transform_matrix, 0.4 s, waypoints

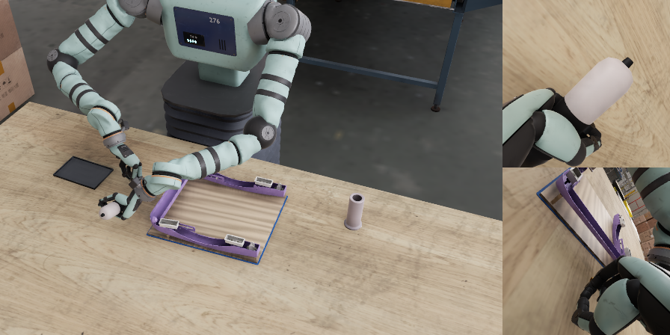R 441 -93 24, 21 -2 -98, 28 96 4, 0, tips 15 34 90, 16 43 92, 6 37 53. L 593 -81 72, 13 -99 -7, -37 -11 92, 0, tips 13 -31 102, 17 -37 103, 4 -35 101. Base. Camera 1477 688 1132, -71 -28 -64, -37 93 1
right matrix: -0.936 0.280 0.214 0.441 0.282 0.959 -0.019 -0.093 -0.211 0.043 -0.977 0.024; gripper: 0.000; thumb: 0.015 0.034 0.090; index: 0.016 0.043 0.092; middle: 0.006 0.037 0.053
left matrix: 0.921 -0.369 0.129 0.593 0.095 -0.110 -0.989 -0.081 0.379 0.923 -0.066 0.072; gripper: 0.000; thumb: 0.013 -0.031 0.102; index: 0.017 -0.037 0.103; middle: 0.004 -0.035 0.101
base: 0.000 0.000 0.000

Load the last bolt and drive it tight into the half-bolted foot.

right matrix: -0.962 -0.003 0.274 0.440 0.000 1.000 0.011 -0.064 -0.274 0.010 -0.962 0.015; thumb: 0.017 0.045 0.083; index: 0.019 0.033 0.084
left matrix: 0.921 -0.368 0.129 0.593 0.093 -0.115 -0.989 -0.081 0.379 0.923 -0.071 0.073; thumb: 0.017 -0.049 0.095; index: 0.015 -0.015 0.089
